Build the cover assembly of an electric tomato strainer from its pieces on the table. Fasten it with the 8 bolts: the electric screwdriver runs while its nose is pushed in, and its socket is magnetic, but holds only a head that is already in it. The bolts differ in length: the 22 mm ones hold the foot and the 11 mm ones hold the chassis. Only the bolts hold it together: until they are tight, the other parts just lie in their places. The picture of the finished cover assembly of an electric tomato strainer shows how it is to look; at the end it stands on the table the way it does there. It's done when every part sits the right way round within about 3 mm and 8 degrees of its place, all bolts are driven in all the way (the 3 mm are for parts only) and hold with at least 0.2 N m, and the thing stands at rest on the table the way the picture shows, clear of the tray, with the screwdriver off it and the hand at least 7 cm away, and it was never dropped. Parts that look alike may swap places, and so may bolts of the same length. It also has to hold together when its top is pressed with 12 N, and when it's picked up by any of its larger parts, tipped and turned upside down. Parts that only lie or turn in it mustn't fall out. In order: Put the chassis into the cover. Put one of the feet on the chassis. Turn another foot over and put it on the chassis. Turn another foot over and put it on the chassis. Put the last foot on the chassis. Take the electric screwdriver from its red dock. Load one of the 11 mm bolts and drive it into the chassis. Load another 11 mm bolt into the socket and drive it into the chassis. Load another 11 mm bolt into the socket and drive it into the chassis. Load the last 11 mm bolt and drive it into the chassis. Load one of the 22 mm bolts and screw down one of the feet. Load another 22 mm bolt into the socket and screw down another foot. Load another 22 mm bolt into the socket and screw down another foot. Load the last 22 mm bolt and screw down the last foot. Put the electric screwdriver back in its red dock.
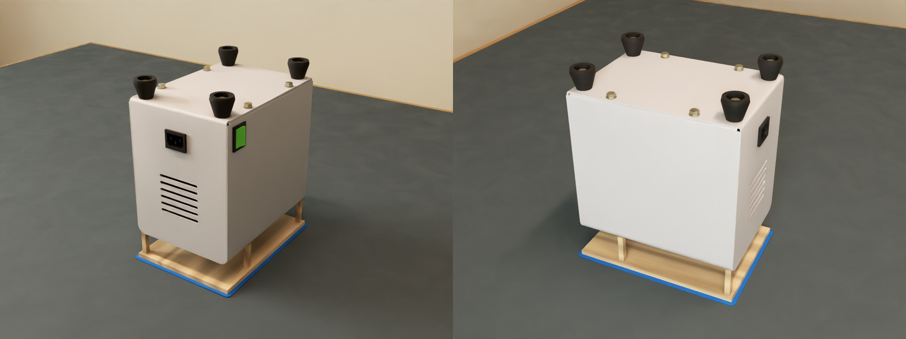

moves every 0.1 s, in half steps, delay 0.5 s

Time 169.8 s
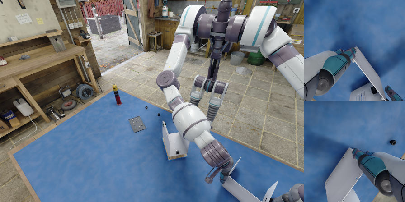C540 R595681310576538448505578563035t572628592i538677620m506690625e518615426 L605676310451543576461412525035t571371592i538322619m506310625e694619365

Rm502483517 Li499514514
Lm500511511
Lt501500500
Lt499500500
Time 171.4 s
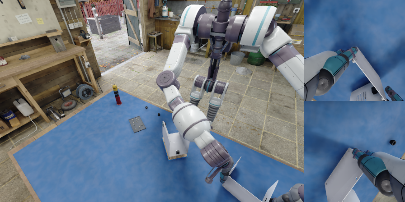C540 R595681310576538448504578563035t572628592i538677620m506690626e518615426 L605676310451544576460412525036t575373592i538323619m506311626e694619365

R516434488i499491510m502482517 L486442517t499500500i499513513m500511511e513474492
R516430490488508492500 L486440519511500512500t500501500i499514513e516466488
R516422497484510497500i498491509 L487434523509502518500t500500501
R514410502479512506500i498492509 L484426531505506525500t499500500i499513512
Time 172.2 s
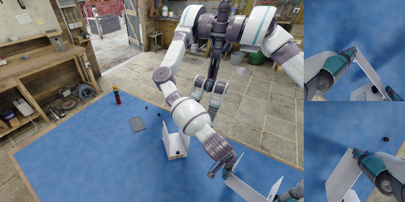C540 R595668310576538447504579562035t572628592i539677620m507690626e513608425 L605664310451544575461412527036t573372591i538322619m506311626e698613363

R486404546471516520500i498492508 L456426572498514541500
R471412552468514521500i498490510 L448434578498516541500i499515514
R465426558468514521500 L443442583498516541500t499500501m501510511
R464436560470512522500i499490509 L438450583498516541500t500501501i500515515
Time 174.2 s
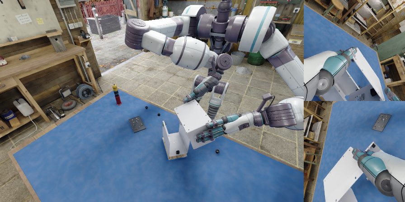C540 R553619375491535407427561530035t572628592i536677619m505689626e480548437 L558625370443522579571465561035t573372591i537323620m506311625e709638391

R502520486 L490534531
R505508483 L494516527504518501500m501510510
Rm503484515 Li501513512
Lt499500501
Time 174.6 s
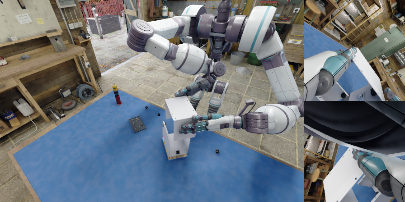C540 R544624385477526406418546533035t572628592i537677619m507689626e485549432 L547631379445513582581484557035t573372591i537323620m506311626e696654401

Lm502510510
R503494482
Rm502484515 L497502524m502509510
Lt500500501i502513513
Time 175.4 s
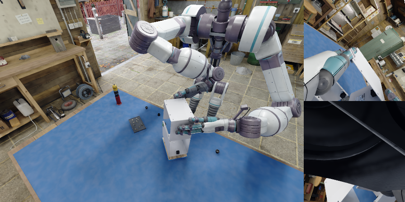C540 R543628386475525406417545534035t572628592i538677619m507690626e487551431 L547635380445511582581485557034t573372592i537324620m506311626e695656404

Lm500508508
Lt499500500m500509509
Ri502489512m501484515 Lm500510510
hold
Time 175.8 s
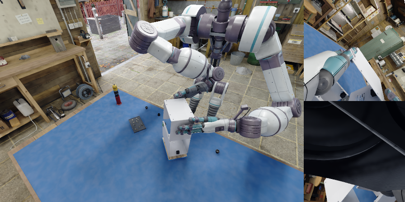C540 R543628386475525406417545534035t572628592i538677619m507689626e487551431 L547635380445511583581485556035t573372592i538323620m507310626e695656404

Lt498499501
Ri503490511
hold
Ri503491510 Lt499500501
Ri503490511
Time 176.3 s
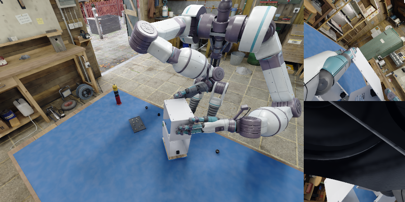C540 R543628385475525406417545534035t572628592i537678619m507690626e487551431 L547635380445511583581485556035t572372592i538323619m507310626e695656404

Lt500500501
Ri503489511 Lt499500501
hold
Lt497499501
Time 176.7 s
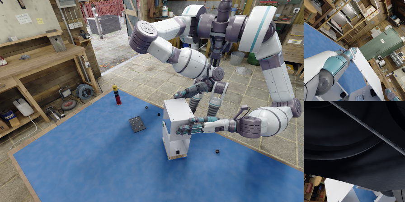C540 R543628385475525406417545534036t572628592i538678619m506690625e487551431 L547635380445511583581485556035t573372592i537323619m506310626e695656404

Ri502491509
Ri502490509 Li502512512
Lt496499501
Ri502489510 Lt500501500
Lt499501500
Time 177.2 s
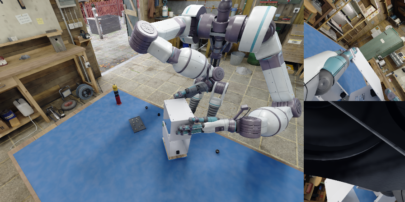C540 R543628386475525406417545534035t572628592i538677620m506690626e487551431 L547635380445511583581485556035t574372592i537323620m506310626e695656404

Ri502488511
Ri503489511 Lt501501501
Lt505502501m499510510
Ri503490511m503484515
Lt502501500
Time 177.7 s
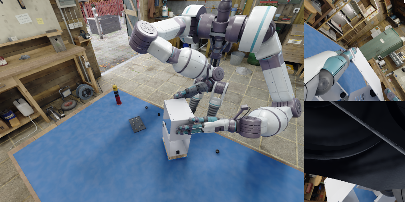C540 R543628385475525406417545534035t572628592i538677619m506690625e487551431 L547635380445511583581485556035t572372592i538323620m507310626e695656404

Ri502488512
Ri502489512 Lt499499500i501512512
Lt498499500
Rm503485515
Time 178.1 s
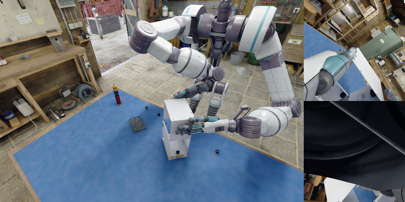C540 R543628385476525406417545534035t572628592i538677619m506690626e487551431 L547635380445511583581485556036t573373592i538323620m507310626e695656404

Ri502490510 Lt495498501
Ri502489511
Lt496498501
Ri502490510 Lt495498500
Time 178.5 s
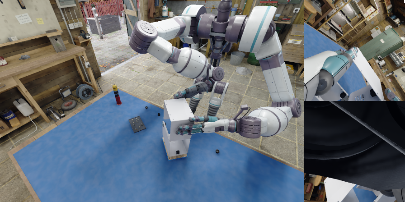C540 R543628385475525406417545534035t572628592i538677620m506689626e487551431 L547635380445511583581485556036t576373592i537323619m506310625e695656404

Lt497499500i503512512m501510511
hold
Ri502489510 Lt501501500
Lt501500500
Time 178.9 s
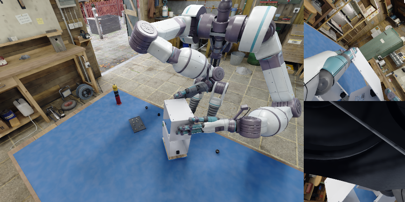C540 R543628385475525406417545534035t572628592i538677620m506690626e487551431 L547635380445511583581485556035t573372592i537323619m506310625e695656404

Li503512512
Ri502489511m502484515
Ri502488512
hold
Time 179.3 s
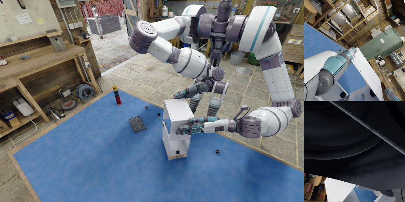C540 R543628385475525406417545534035t572628592i538677619m506690625e487551431 L547635380445511583581485556035t572372592i537323619m506310625e695656404

Rm502484515
hold
Li503513513
hold
Lm499511511
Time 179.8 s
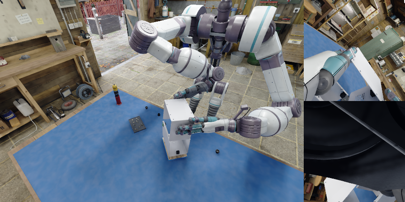C540 R543628385475525406417545534034t572628592i538677620m506689626e487551431 L547635380445511583581485556035t574372591i538322619m507310625e695656404

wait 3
Ri502489512m502485514 Lm499511511
hold
Ri502489511
Ri502490511
Ri502490510
Lm499511511
Ri502490510
hold
Ri502490510
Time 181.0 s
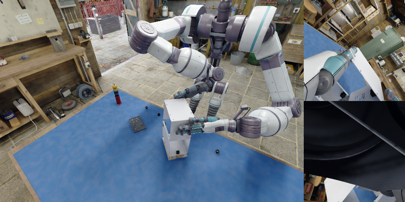C540 R543628385475525406417545534035t572628592i538677620m506689626e487551431 L547635380445511583581485557035t574372591i538323619m506310626e695656404

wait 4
Ri502489510
Rm503485515
hold
Ri502489511 Li502513512
hold
Ri502488512
hold
Li502513513
hold
hold
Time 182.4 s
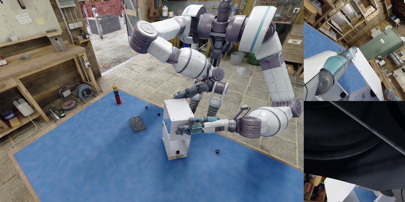C540 R544628385475525406417545534035t572628592i538677619m506690625e487551431 L547635380445511583581485556035t574372591i538323619m506310626e695656404

hold
Rm502484515
Li503513513
Ri501488512
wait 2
Ri502489512
hold
Rm503485514
Ri502490511 Lm499511511
Ri502489511
Ri502488512m503485514
Ri502486513
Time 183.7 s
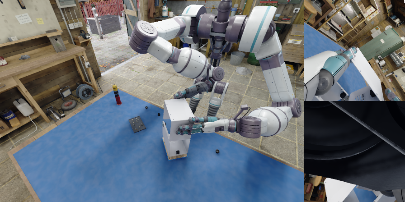C540 R543628386475525406417545534035t572628592i537677620m506689626e487551431 L547635380445511582581485557035t574372591i538323619m506310626e695656404

Ri502488511
Ri502489511m503486514
Ri502490510
Ri502490510
Li503513512
hold
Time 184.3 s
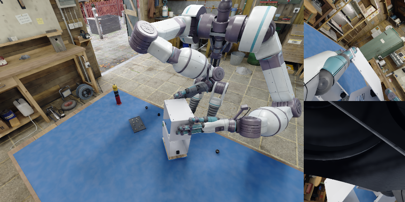C540 R543628386475525406417545534034t572628592i538677620m506689626e487551431 L547635380445511582581485557035t574372591i537323619m506310626e695656404

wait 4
R500494485494484500500 L494500525503516499500i503513513
R495494488495482496500 L491500529504512495500
R492492491495480494500 L490498532504510493500
R494492492495480494500i502489510e478460524 L490498532504512495500i503512512
R499492491495480496500 L491500529505514497500
Rm503485514 Lm499510511
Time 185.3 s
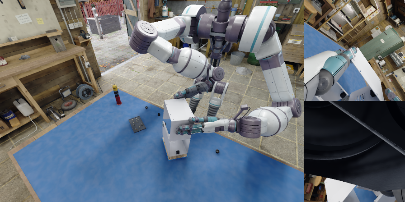C540 R544628385475525406417545534035t572628592i538677619m506690625e487551431 L547635380445511582581485557035t574372591i538323619m506311626e695656404

R503496482 L495502524503516499500
Ri502489511
R503494482492486500500i502489511 Lm499510510
hold
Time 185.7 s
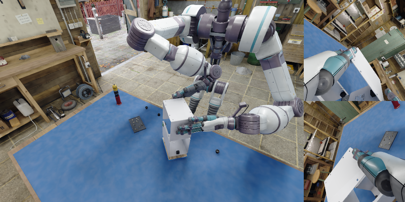C540 R542627387480528406418548532035t572628592i538677620m506690626e483547435 L546634382442512581578480559035t573372591i538323620m506311626e697654404

hold
Lm499511511
hold
Rm502486513
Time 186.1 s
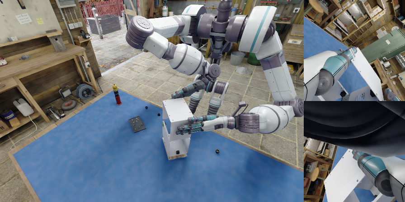C540 R542627387481529406418548531034t572628592i538676620m506689626e482546435 L546634382442512580578479560035t573372591i538323619m506310626e697654404

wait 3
Ri502489511
Rm502486514
hold
R505496485i502490511
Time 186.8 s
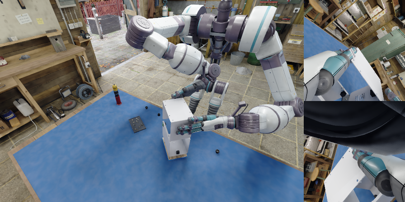C540 R542627387481529406418548531035t572628592i538677620m506690626e482546435 L546634382442512580578479560035t573372591i538323619m506310626e697654404

Rm502486514
hold
hold
Ri502490510
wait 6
Lm500511511
hold
hold
hold
hold
Ri502489510
hold
Rm502485515
Ri501489511
hold
Ri501489512 Lm499511511
hold
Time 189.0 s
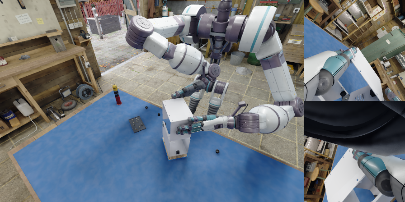C540 R542627387482529406418548531035t572628592i538677619m506690626e482546435 L546634382442512580578479560035t573372591i538323619m506310626e697654404

Ri502490511
hold
Rm503486514
Ri502490510
hold
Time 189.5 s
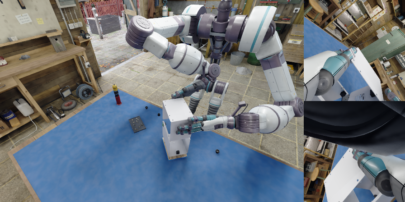C540 R542627387482529406418549531035t572628592i537677620m506689626e482546435 L546634382442512580578479560035t573372591i538323619m506310625e697654404

Ri502491509m503486513
Ri502490510
hold
Rm503486514
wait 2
Li502512513
Rm503485514
Ri503489510
Li502511512
Li502512512
Ri502489510
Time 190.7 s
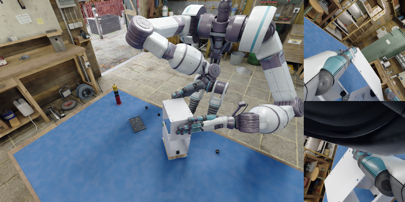C540 R542627387482529406418549531035t572628592i537677619m506690626e482546435 L546634382442512580578479560035t573372591i538323619m506310626e697654404

Ri502489511 Lt499500501
Ri502488511 Li502512511m499511511
Ri502488512m503486513 Li502511510
Lt501501500
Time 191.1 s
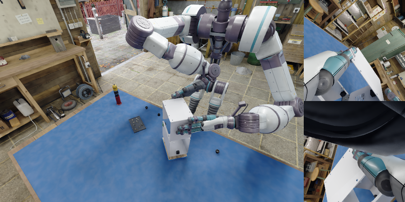C540 R542627387482529406418549531035t572628592i538677619m506689626e482546435 L546634382442512580578479560035t573372591i538322620m506310626e697654404

Rm503487513 Li502512511
Ri502489511m502486513 Lt499500500
Ri502490511
Rm502487513 Li502513512
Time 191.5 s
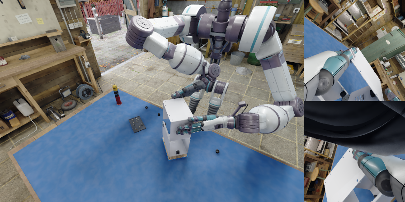C540 R542627387482529406418549531034t572628592i538676620m507689626e482546435 L546634382442512580578479560035t574372592i538323620m506311626e697654404

Ri502491510 Li502514513
Li502513512
Ri502491509 Li503512512m500511511
Ri501490510
